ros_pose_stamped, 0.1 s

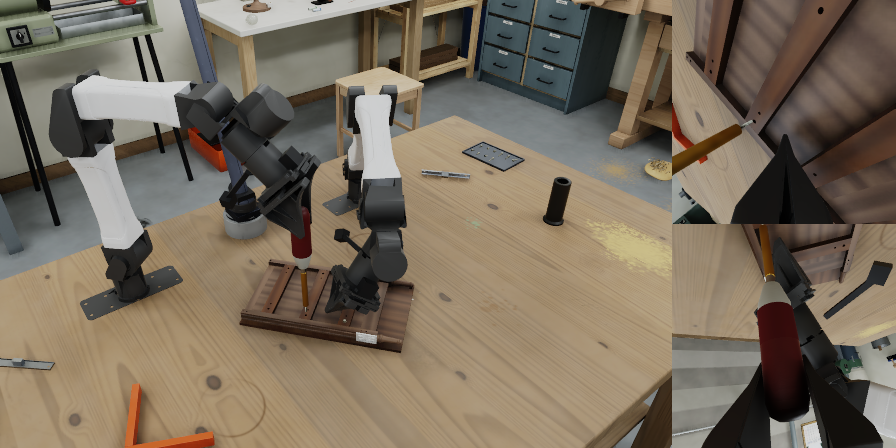R 355 -59 229, 55 44 -71, -62 78 -1, 35. L 375 -22 36, -10 -58 -81, 42 72 -56, 0. Camera 1027 -464 782, -67 47 -58, 59 81 -2
right_pose: {position: {x: 0.3549, y: -0.0591, z: 0.2286}, orientation: {x: -0.306, y: 0.872, z: 0.124, w: 0.361}}
right_gripper: {position: 0.0351}
left_pose: {position: {x: 0.3746, y: -0.0221, z: 0.0359}, orientation: {x: 0.219, y: 0.926, z: -0.306, w: 0.020}}
left_gripper: {position: 0.0000}

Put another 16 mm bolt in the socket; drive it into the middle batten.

right_pose: {position: {x: 0.3573, y: -0.0615, z: 0.2269}, orientation: {x: -0.306, y: 0.872, z: 0.123, w: 0.361}}
right_gripper: {position: 0.0302}
left_pose: {position: {x: 0.3747, y: -0.0223, z: 0.0360}, orientation: {x: 0.219, y: 0.926, z: -0.306, w: 0.019}}
